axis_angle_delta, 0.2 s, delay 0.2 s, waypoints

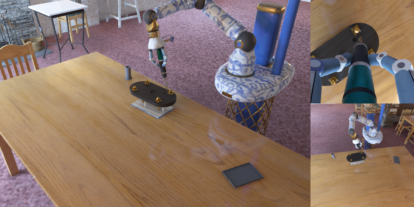R 389 -293 280, -2 30 -95, 85 51 14, 21, tips 0 -25 145, 17 7 145, -11 5 146. Base. Camera 1393 694 933, -59 -60 -54, -72 70 0

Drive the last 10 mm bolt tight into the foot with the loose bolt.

position: -0.6 -3.4 0.8; rotation: -0.70 -0.19 0.69 5.5; gripper: 1.9; thumb: -0.1 3.2 -1.9; index: -3.0 -2.9 -3.1; middle: 2.5 -1.6 -2.0
base: 0.1 0.0 0.0
